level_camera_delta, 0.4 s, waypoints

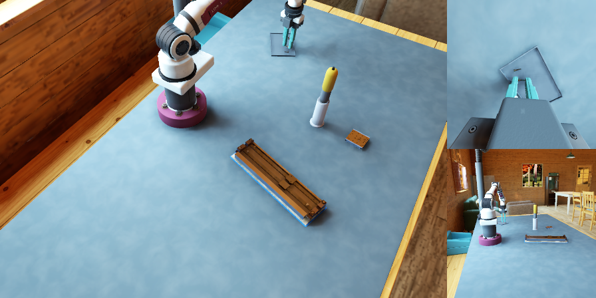R 259 920 1231, 0 100 0, -78 0 63, 16. Camera 946, 0 80 61, 100 0 0

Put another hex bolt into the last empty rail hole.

R498506506500527500484
